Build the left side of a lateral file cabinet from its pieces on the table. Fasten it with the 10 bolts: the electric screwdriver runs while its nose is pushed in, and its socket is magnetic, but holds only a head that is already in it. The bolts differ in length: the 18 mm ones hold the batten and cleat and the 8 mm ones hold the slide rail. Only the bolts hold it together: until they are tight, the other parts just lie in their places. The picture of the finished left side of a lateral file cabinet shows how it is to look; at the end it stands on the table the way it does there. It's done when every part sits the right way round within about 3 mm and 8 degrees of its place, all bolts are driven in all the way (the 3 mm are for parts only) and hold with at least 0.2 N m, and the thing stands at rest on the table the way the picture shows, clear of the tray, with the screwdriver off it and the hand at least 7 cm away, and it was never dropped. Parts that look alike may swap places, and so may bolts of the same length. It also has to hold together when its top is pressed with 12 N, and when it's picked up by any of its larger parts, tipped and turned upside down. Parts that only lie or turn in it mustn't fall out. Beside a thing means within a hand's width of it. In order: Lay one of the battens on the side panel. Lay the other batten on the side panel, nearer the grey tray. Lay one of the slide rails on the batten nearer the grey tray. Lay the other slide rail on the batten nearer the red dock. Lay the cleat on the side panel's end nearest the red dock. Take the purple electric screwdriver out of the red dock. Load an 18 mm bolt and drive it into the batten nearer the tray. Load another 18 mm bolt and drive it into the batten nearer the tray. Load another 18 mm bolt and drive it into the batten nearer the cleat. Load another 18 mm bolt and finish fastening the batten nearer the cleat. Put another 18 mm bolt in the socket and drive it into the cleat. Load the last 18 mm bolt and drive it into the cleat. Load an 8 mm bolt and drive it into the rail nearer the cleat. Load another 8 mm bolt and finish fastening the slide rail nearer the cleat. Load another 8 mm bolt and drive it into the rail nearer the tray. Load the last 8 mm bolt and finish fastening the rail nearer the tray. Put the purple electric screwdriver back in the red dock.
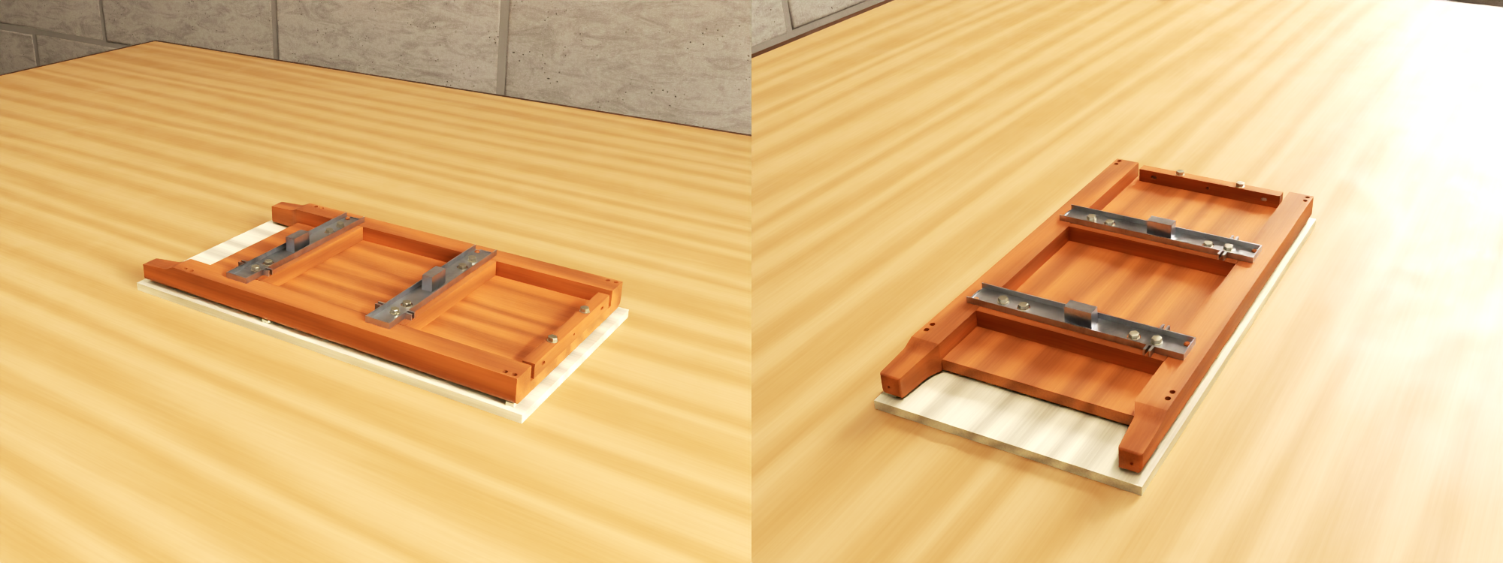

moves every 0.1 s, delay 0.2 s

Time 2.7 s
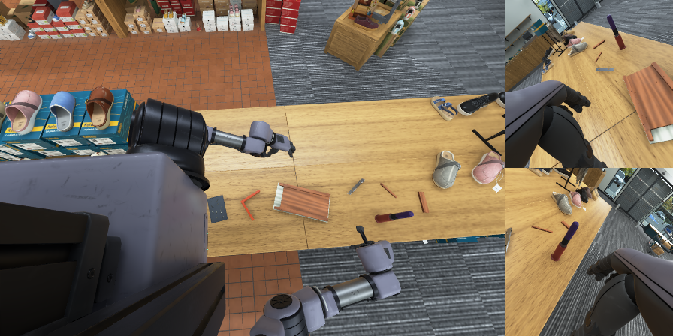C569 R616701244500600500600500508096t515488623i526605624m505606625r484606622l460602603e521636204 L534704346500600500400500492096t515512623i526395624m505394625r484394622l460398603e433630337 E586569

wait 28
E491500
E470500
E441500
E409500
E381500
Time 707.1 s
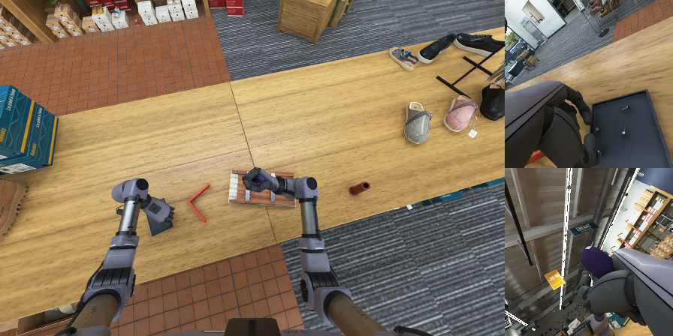C568 R495644292417481447461452579000t535564603i521539566m505538566r489534562l474531559e551650220 L406717278503600503423500564004t516467608i522440610m505457574r489460566l473462560e411642223 E500569

Ri499506493m502509491r501508492l499509488 L500506499498509502500
Ri499506493m502509491r501508492l499509488 L500504499
Ri499506493m502509491r501508492l499509488
Ri499506493m502509491r501508492l499509488
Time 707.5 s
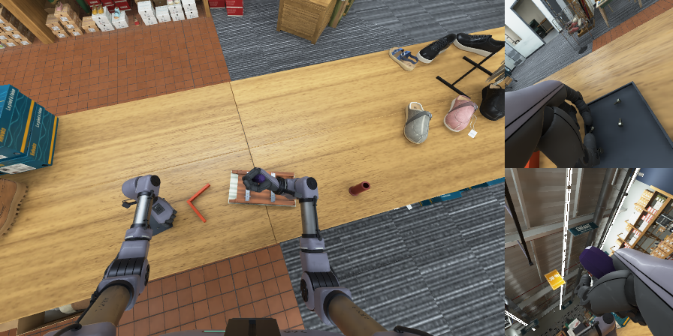C568 R495644292417481447461452579000t535564603i521539566m505538566r489534562l474531559e551650220 L406719278501600500437500578004t516467608i522440610m505456574r489460566l473462560e418644229 E500569

Ri499506493m502509491r501508491l499509488
Ri499506493m502509491r501508491l499509488
Ri499506493m502509491r501508491l499509488
Ri499506493m502509491r501508492l499509488
Ri499506493m502509491r501508492l499509488
Ri499506493m502509491r501508492l499509488
Ri499506493m502509491r501508492l499509488
Ri499506493m502509491r501508492l499509488
Ri499506493m502509491r501508492l499509488
Ri499506493m502509491r501508491l499509488
Ri499506493m502509491r501508491l499509488
Ri499506493m502509491r501508491l499509488 Lt500498500i500502500
Ri499506493m502509491r501508492l499509488 L500500500t500495500i500505500
Ri499506493m502509491r501508492l499509488
Ri499506493m502509491r501508492l499509488 Lt500496500i500505500
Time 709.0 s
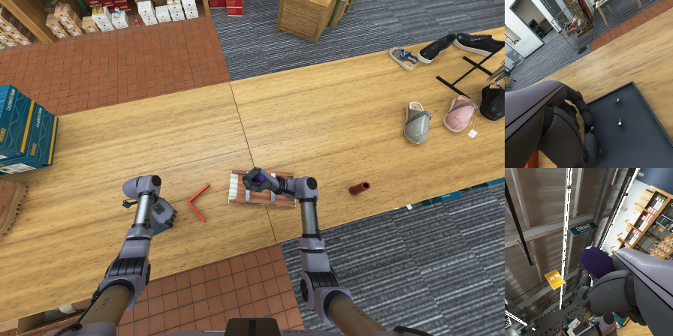C568 R495644292417481447461452579000t535564603i521539566m505538566r489534562l474531559e551650220 L406720277500600500437500578003t516467608i522440610m505456574r489460566l473462560e419644230 E500569

Ri499506493m502509491r501508492l499509488 Lt500497500i500505500
Ri499506493m502509491r501508492l499509488 Li500505500
Ri499506493m502509491r501508492l499509488 Lt500497500
Ri499506493m502509491r501508491l499509488 Lt500501500i500501499
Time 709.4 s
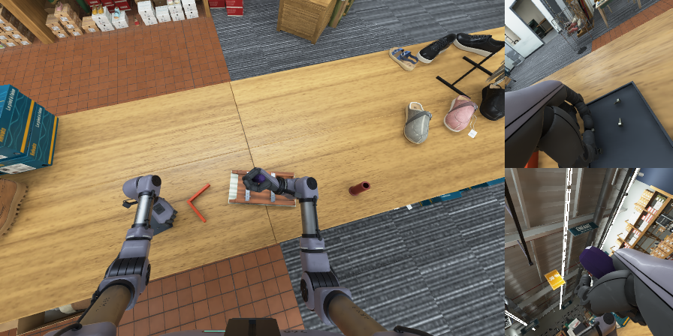C568 R495644292417481447461452579000t535564603i521539566m505538566r489534562l474531559e551650220 L406720277500600500437500578000t516462608i521446610m505456574r489460566l473462560e419644230 E500569

Ri499506493m502509491r501508491l499509488 Lt501498499i500503498m500500499r500500499l500500499
Ri499506493m502509491r501508491l499509488 Lt501497498m500500497r500500497l500500497
Ri499506493m502509491r501508492l499509488 Li500503498
Ri499506493m502509491r501508492l499509488 Lm500500497r500500497
